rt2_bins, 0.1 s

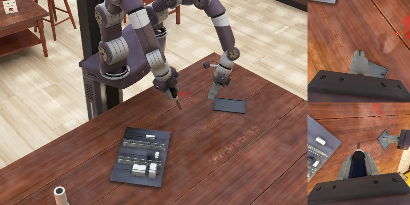R 348 -208 230, 15 39 -91, 22 88 42, 33. L 444 21 82, -17 -46 -87, -42 84 -36, 2. Base. Camera 860 -1362 1218, -35 68 -64, 89 46 1

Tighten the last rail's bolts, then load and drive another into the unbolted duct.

0 131 136 129 132 128 128 254 126 127 129 129 135 141 255 128 128 128
